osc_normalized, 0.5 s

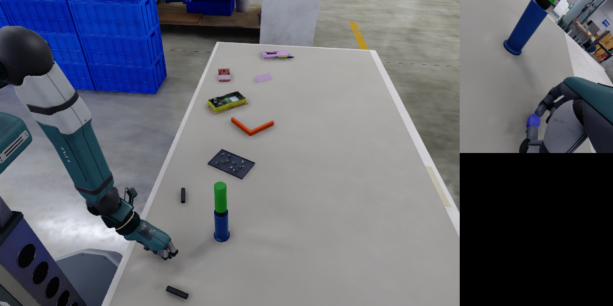R -31 -476 767, 2 -1 -100, -24 -97 0, 10, tips 18 29 107, 18 63 108, 6 44 67. Base. Camera -463 -729 1551, 74 10 -66, 13 -99 0

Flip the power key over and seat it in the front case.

[-0.011, 0.015, 0.039, 0.014, 0.330, 0.435, 0.86, -0.004, -0.012, 0.005, -0.005, 0.007, 0.002, 0.000, 0.007, -0.012, 0.000, 0.000, 0.000]
